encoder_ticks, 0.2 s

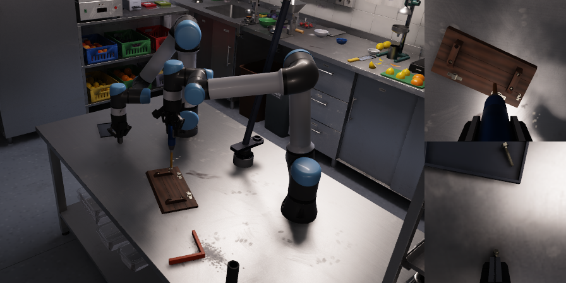R joints -32 1 144 145 90 -114, 417 -484 789, 1 0 -100, -99 13 -1, 0. L joints 42 9 91 102 90 48, 389 -49 1033, 1 0 -100, 11 -99 1, 32. Camera 1267 1269 1892, -56 -67 -50, -79 62 5
1685,2058,3683,3698,3072,748,0,2521,2152,3088,3204,3074,2594,32

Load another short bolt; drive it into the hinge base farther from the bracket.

1684,2065,3684,3703,3072,748,0,2521,2152,3087,3203,3074,2594,23
